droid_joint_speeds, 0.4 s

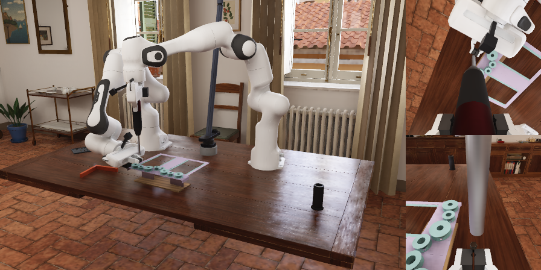R joints 8 34 8 117 95 70 29, 590 -42 139, 0 98 -19, 100 0 0, 2. L joints 34 19 3 87 -1 74 -25, 592 -32 374, 0 1 -100, -89 -46 -1, 37. Camera 1797 916 669, -85 -45 -27, -46 89 -1

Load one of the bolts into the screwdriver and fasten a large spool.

[0.00, 0.00, 0.00, 0.00, 0.00, 0.00, 0.00, 1.00, -0.07, -0.01, 0.08, 0.02, -0.03, -0.02, -0.65, 0.66]
